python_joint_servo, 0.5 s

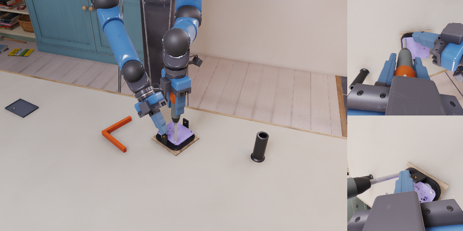R joints -43 28 41 25 -27 26, 516 248 81, 36 60 -72, 11 -79 -61, 0. L joints 10 15 92 0 -108 -51, 518 291 191, 0 0 -100, -66 -75 0, 37. Torso joints 791. Base. Camera 1296 537 807, -74 -24 -62, -31 95 0
right.servo_j([-0.747, 0.486, 0.712, 0.443, -0.478, 0.446])
right.gripper.move(0.000)
left.servo_j([0.171, 0.264, 1.612, 0.004, -1.877, -0.888])
left.gripper.move(0.037)
torso.move(0.791)
base.move(0.000, 0.000, 0.000)

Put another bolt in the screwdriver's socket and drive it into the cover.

right.servo_j([-0.747, 0.518, 0.632, 0.485, -0.434, 0.398])
left.servo_j([0.170, 0.262, 1.591, 0.004, -1.854, -0.887])
left.gripper.move(0.027)
